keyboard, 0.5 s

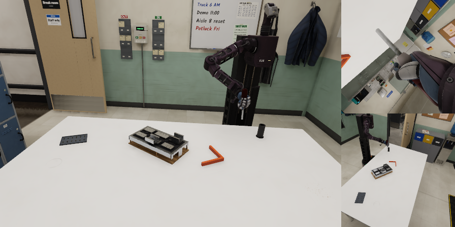R 414 435 1105, -61 9 -79, 79 20 -58, 0, tips 30 52 88, 16 29 64, 5 30 64, -8 25 63, -17 24 61. Base. Camera 671, 1 41 91, 100 -2 0

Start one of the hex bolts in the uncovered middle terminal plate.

B -12 -111 1.7
